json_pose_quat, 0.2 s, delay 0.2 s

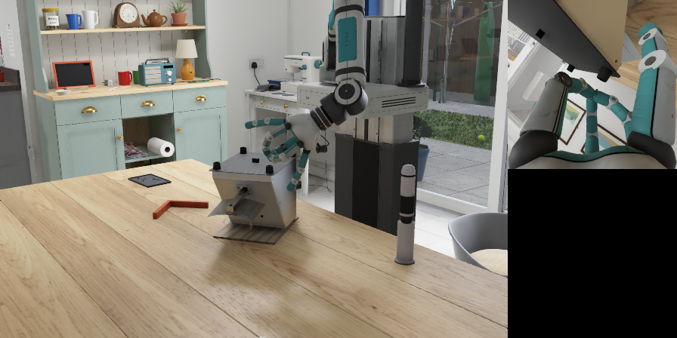R 554 278 231, 66 -49 -57, 70 67 23, 1, tips 0 -8 132, 95 -31 142, 6 6 132, -6 7 132, -96 -31 142. Base. Camera 1396 1487 571, -54 -81 -24, -83 56 -2
{"arm": {"position": [0.554, 0.278, 0.231], "rotation": [0.455, 0.397, 0.793, -0.081], "gripper": 0.001, "thumb": [0.000, -0.008, 0.132], "index": [0.095, -0.031, 0.142], "middle": [0.006, 0.006, 0.132], "ring": [-0.006, 0.007, 0.132], "little": [-0.096, -0.031, 0.142]}, "base": [0.000, 0.000, 0.000]}

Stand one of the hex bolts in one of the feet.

{"arm": {"position": [0.554, 0.279, 0.223], "rotation": [0.554, 0.383, 0.734, -0.087], "gripper": 0.000, "thumb": [0.000, -0.006, 0.131], "middle": [0.005, 0.004, 0.131], "ring": [-0.004, 0.004, 0.130]}}
